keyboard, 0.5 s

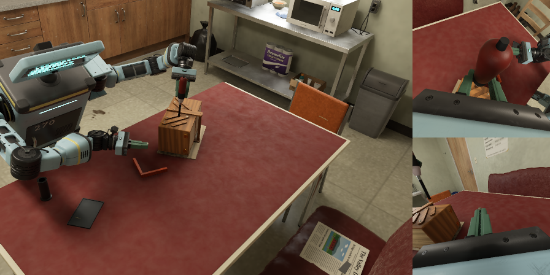R -184 964 1231, 99 10 8, 8 0 -100, 2. L -44 817 1436, -5 74 -67, -100 -6 0, 33. Base. Camera 1174, 5 59 81, 100 -8 0

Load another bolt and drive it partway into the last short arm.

R> x2 L> a49 r12 s97 i2 e1 l1 x10
